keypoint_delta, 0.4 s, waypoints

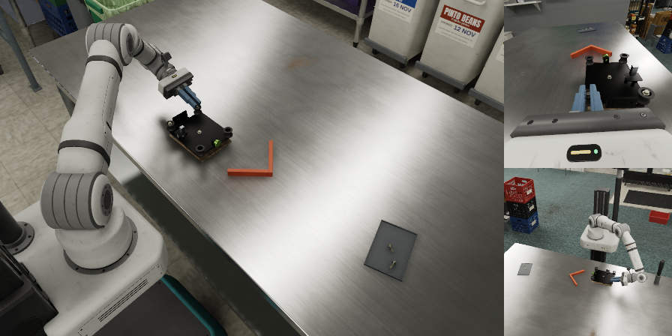R -191 855 1025, 69 35 -64, -68 0 -74, 8. Base. Camera 923, -1 75 66, 100 1 0

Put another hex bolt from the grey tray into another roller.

R500500500510501511490500489 B500500500
